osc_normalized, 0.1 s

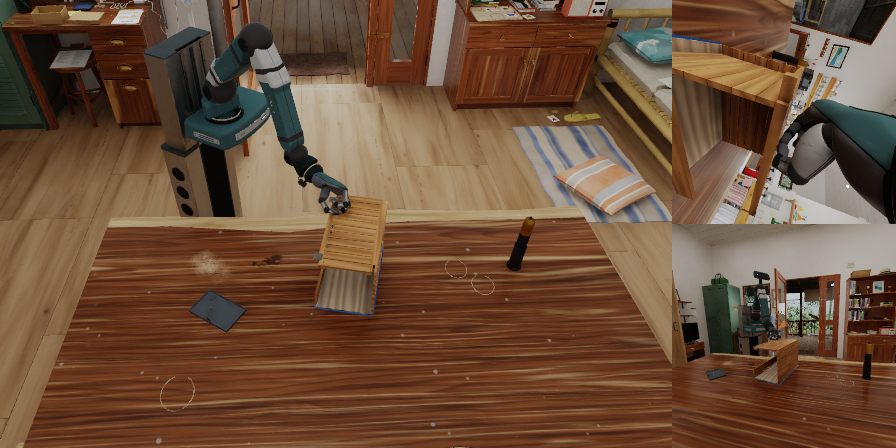R 629 -207 210, 48 -74 -47, 86 51 8, 0, tips 18 40 106, 19 52 108, 6 43 72. Base. Camera 1177 -1239 1282, -34 64 -69, 88 48 1

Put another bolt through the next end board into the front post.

[0.000, 0.000, 0.000, 0.000, 0.000, 0.000, 1.00, 0.000, 0.000, 0.000, 0.000, 0.000, 0.000, 0.000, 0.000, 0.000, 0.000, 0.000, 0.000]
